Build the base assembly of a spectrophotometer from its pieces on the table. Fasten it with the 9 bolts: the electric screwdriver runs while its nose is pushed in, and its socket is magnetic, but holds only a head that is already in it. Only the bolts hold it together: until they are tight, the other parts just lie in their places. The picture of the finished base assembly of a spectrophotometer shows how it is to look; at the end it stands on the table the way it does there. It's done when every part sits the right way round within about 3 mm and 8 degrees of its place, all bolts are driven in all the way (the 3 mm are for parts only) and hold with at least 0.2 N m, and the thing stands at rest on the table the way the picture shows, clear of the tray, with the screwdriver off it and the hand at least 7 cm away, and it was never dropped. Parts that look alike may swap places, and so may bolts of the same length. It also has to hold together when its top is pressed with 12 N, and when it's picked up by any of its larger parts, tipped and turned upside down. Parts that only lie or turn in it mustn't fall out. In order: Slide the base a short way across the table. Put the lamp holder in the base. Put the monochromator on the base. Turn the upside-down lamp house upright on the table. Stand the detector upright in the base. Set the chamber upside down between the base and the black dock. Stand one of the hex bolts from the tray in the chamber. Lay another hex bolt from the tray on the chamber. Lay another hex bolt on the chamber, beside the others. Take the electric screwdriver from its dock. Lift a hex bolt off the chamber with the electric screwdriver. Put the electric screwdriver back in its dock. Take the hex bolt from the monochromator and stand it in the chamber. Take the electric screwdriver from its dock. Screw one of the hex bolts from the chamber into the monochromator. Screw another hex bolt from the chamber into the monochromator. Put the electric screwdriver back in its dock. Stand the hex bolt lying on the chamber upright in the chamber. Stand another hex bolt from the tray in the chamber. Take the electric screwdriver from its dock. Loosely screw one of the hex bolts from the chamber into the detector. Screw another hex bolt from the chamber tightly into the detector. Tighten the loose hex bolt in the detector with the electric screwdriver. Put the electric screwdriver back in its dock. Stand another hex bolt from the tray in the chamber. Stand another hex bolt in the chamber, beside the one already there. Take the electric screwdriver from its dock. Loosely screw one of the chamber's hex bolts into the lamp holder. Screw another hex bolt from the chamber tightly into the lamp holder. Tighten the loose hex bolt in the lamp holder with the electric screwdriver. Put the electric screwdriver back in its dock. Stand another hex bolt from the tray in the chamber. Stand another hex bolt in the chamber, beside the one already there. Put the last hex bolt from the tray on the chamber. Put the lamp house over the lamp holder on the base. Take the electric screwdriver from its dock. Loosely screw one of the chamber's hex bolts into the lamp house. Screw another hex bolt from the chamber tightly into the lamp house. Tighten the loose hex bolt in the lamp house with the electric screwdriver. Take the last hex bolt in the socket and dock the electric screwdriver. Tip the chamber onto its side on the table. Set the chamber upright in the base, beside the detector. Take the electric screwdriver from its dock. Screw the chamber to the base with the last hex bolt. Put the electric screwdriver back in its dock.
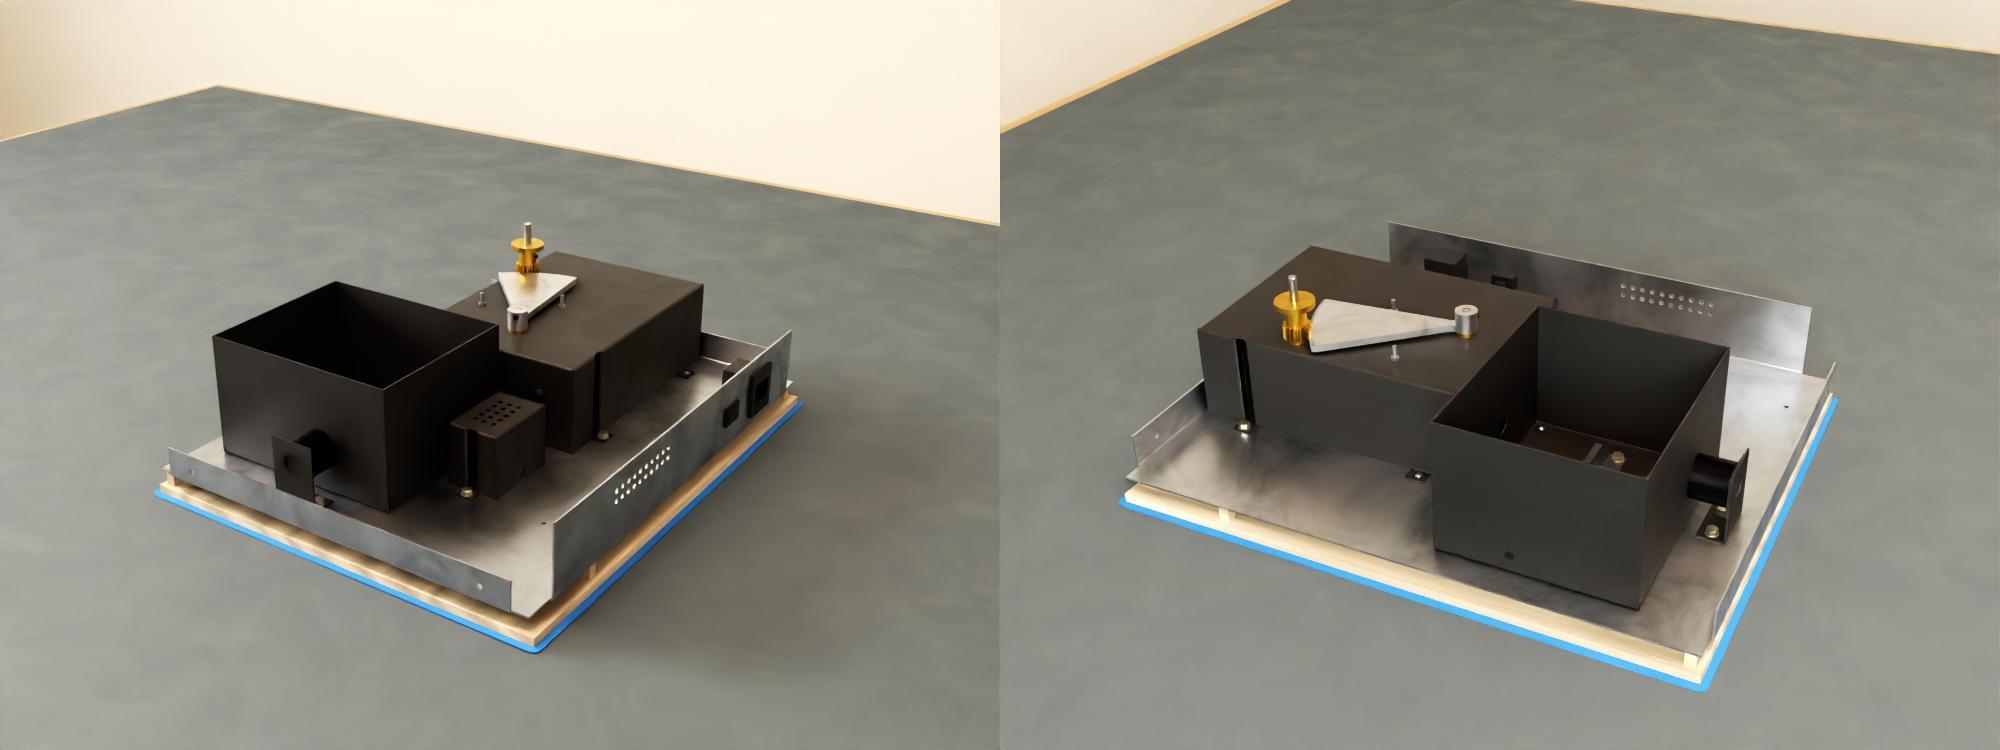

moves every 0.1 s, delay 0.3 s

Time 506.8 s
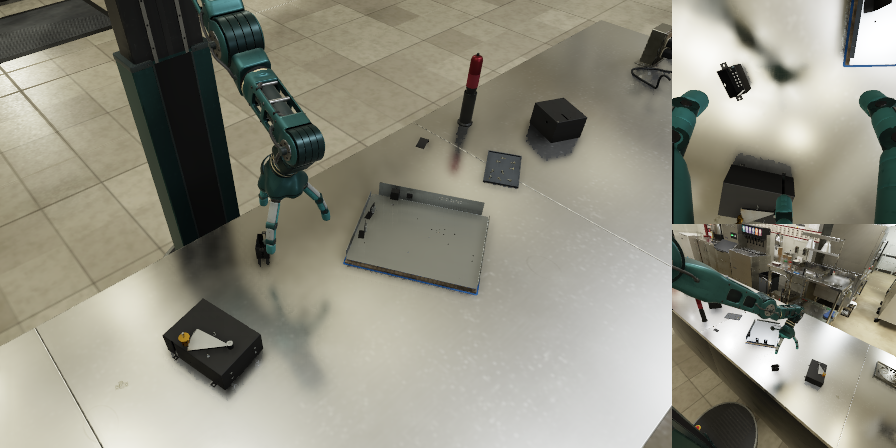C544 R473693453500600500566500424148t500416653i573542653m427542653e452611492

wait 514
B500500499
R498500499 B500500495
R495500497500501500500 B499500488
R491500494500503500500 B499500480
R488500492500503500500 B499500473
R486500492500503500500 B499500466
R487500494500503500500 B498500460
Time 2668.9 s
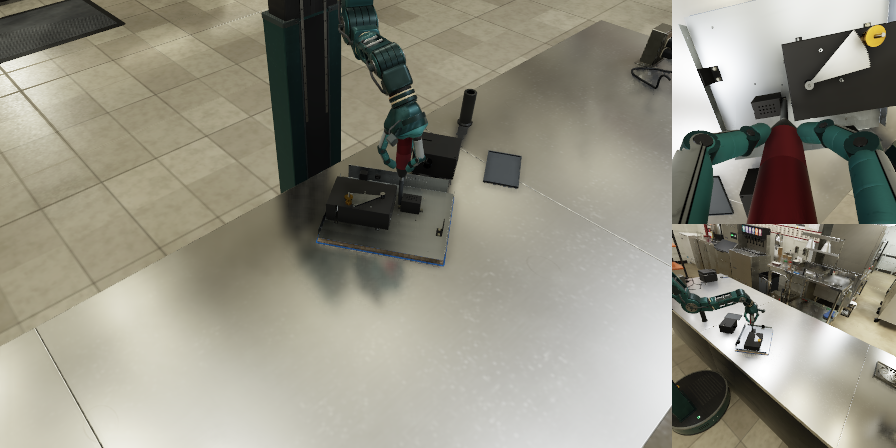C544 R540690504502600499443502582028t500477651i520511651m481511651e515643583

R524472494501496502500t499526486i481478486m526474479
R539489490501493503500t499526485i481478485m526474478
R541504491501493503500t499526486i481478486m526474479
R532513493501495502500t499526486i481478486m526474479
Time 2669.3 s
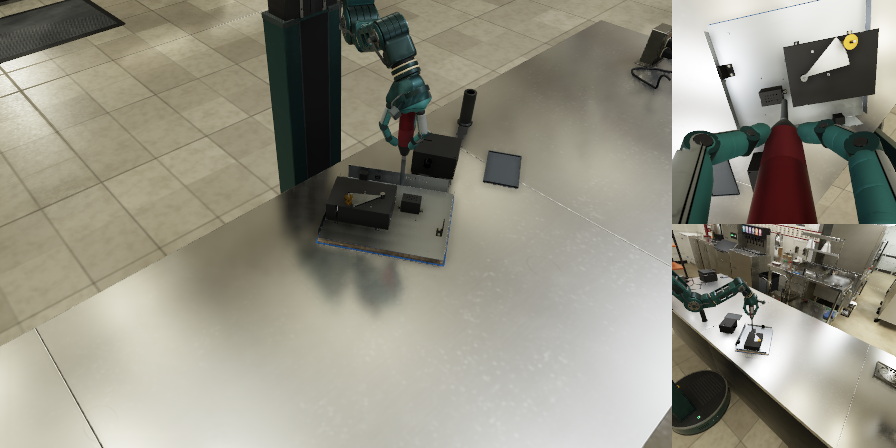C544 R543675502501600499441502581028t500477651i520511652m481511651e518641578

R516517497500497501500t499526486i481478486m526474479
R504517499t499526486i481478486m526474479
R499516500t499526486i481478486m526474479
R499513500t499526486i481478486m526474479
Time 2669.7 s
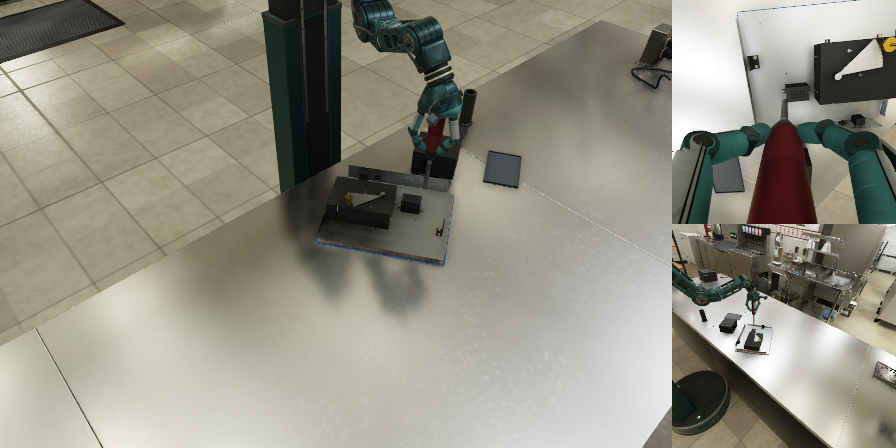C544 R557679499497600500435498576028t500477651i520511652m481511651e524637573

R500511500t499526486i481478486m526474479
R500510500t499526486i481478486m526474479
Rt499526486i481478486m526474479
Rt499526486i481478486m526474479
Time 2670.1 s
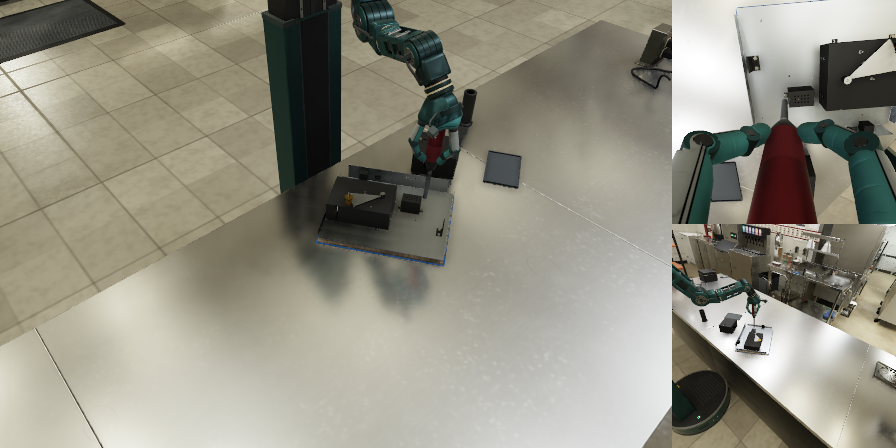C544 R556686499498600500435499576028t500478651i520511652m481511651e524637574

Rt499526485i481478485m526474478
R500499501t499526485i481478485m526474478
Rt499526486i481478486m526474479
Rt499526486i481478486m526474479
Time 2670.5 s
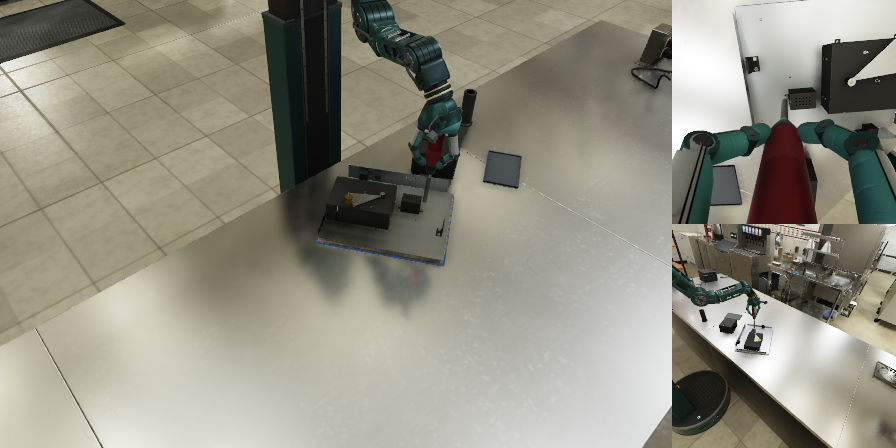C544 R556687499498600500435499576028t500478651i520511651m481511651e524637574

Rt499526486i481478486m526474479
Rt499526486i481478486m526474479
Rt499526485i481478485m526474478
Rt499526485i481478485m526474478
Rt499526486i481478486m526474479
Rt499526486i481478486m526474479
Rt499526486i481478486m526474479
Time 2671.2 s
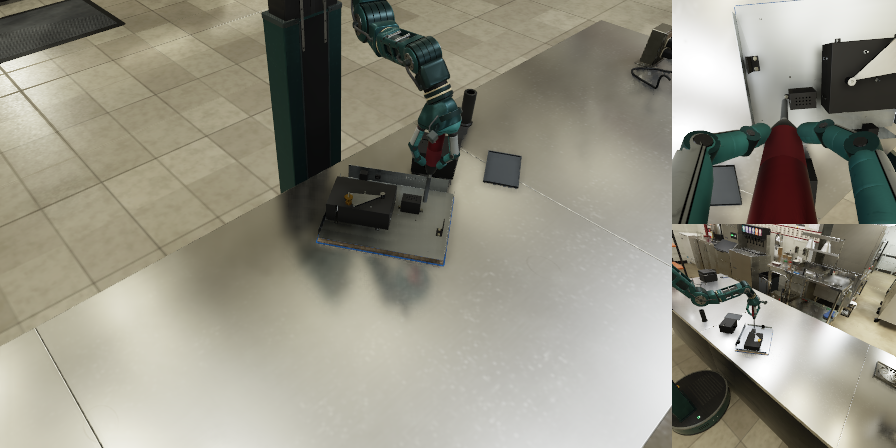C544 R556688499498600500435499576028t500478651i520511652m481511651e524638574

Rt499526486i481478486m526474479
Rt499526485i481478485m526474478
Rt499526485i481478485m526474478
Rt499526486i481478486m526474479
Rt499526486i481478486m526474479
Rt499526486i481478486m526474479
Rt499526485i481478485m526474478
Rt499526485i481478485m526474478
Rt499526486i481478486m526474479
Rt499526486i481478486m526474479
Rt499526486i481478486m526474479
Rt499526485i481478485m526474478
Rt499526485i481478485m526474478
Rt499526486i481478486m526474479
Rt499526486i481478486m526474479
Rt499526486i481478486m526474479
Rt499526485i481478485m526474478
Rt499526485i481478485m526474478
Rt499526486i481478486m526474479
Rt499526486i481478486m526474479
Rt499526486i481478486m526474479
Rt499526485i481478485m526474478
Rt499526485i481478485m526474478
Rt499526486i481478486m526474479
Rt499526486i481478486m526474479
Rt499526486i481478486m526474479
Rt499526485i481478485m526474478
Rt499526485i481478485m526474478
Rt499526486i481478486m526474479
Rt499526486i481478486m526474479
Rt499526486i481478486m526474479
Rt499526485i481478485m526474478
Rt499526485i481478485m526474478
Rt499526486i481478486m526474479
Rt499526486i481478486m526474479
Rt499526486i481478486m526474479
Rt499526485i481478485m526474478
Rt499526485i481478485m526474478
Rt499526486i481478486m526474479
Rt499526486i481478486m526474479
Rt499526486i481478486m526474479
Rt499526485i481478485m526474478
Rt499526485i481478485m526474478
Rt499526486i481478486m526474479
Rt499526486i481478486m526474479
Rt499526486i481478486m526474479
Rt499526485i481478485m526474478
Rt499526485i481478485m526474478
Rt499526485i481478485m526474478
Rt499526486i481478486m526474479
Rt499526486i481478486m526474479
Rt499526486i481478486m526474479
Rt499526485i481478485m526474478
Rt499526485i481478485m526474478
Rt499526485i481478485m526474478
Rt499526486i481478486m526474479
Rt499526486i481478486m526474479
Rt499526486i481478486m526474479
Rt499526485i481478485m526474478
Rt499526485i481478485m526474478
Rt499526485i481478485m526474478
Rt499526486i481478486m526474479
Rt499526486i481478486m526474479
Rt499526486i481478486m526474479
Rt499526485i481478485m526474478
Rt499526485i481478485m526474478
Rt499526485i481478485m526474478
Rt499526486i481478486m526474479
R499500500t499526486i481478486m526474479
R497506501499500499500t499526485i481478485m526474478
R496511502499500498500t499526485i481478485m526474478
R497512502t499526486i481478486m526474479
R498508501t499526486i481478486m526474479
R498506501t499526485i481478485m526474478
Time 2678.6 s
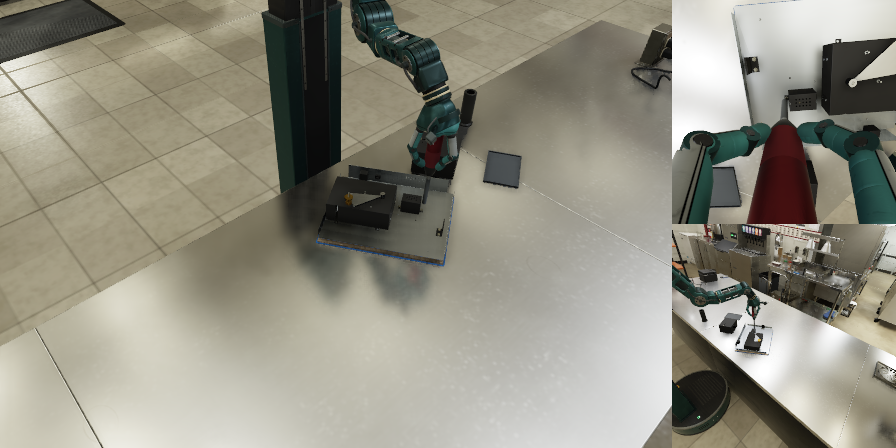C544 R555691499499600499435500576028t500478651i520511651m481511651e523639575

R499504500t499526485i481478485m526474478
Rt499526485i481478485m526474478
Rt499526486i481478486m526474479
Rt499526486i481478486m526474479
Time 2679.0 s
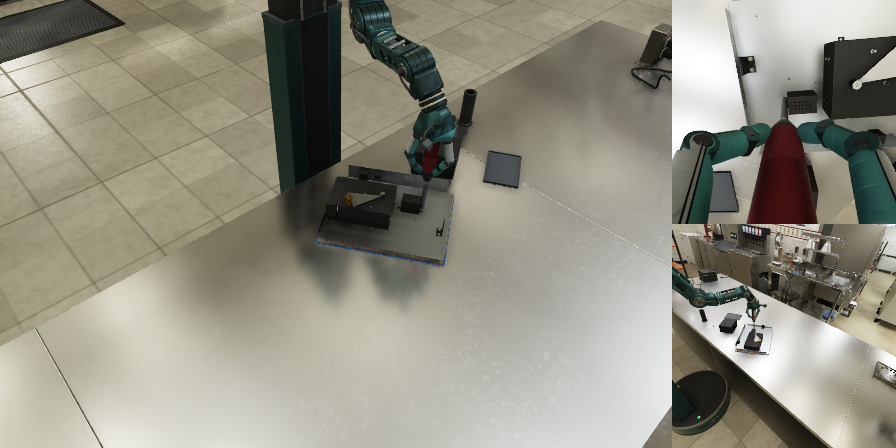C544 R555694499500600499435501576028t500478651i520511651m481511651e522639576

Rt499526485i481478485m526474478
Rt499526485i481478485m526474478
Rt499526485i481478485m526474478
Rt499526486i481478486m526474479
Rt499526486i481478486m526474479
R500500501t499526485i481478485m526474478
R499501501t499526485i481478485m526474478
R499501501t499526485i481478485m526474478
R499501501t499526486i481478486m526474479
R500501500t499526486i481478486m526474479
